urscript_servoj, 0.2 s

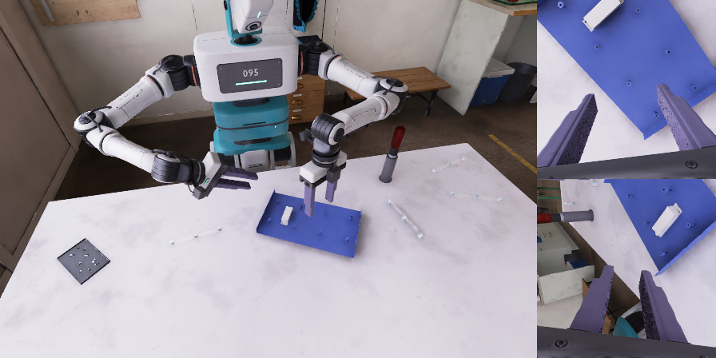R joints 73 51 -80 102 -48 63 28, 395 -51 182, -26 80 -55, -2 -57 -82, 32. L joints 85 31 -80 90 -95 97 -92, 499 139 147, 0 0 -100, -50 87 0, 74. Torso joints 330. Base. Camera 1065 -82 801, -73 10 -68, 16 99 -4
servoj([1.2715, 0.8961, -1.4004, 1.7715, -0.8401, 1.0995, 0.4971]) # right
rq_move(191) # right
servoj([1.4791, 0.5331, -1.4047, 1.5646, -1.6535, 1.6926, -1.5975]) # left
rq_move(107) # left
set_torso([0.330])
set_base([0.000, 0.000, 0.0000])

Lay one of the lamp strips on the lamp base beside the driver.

servoj([1.2716, 0.8901, -1.4007, 1.7632, -0.8395, 1.1018, 0.4961]) # right
servoj([1.4781, 0.5348, -1.4050, 1.5599, -1.6533, 1.6920, -1.6038]) # left
set_base([0.015, 0.000, 0.0030])
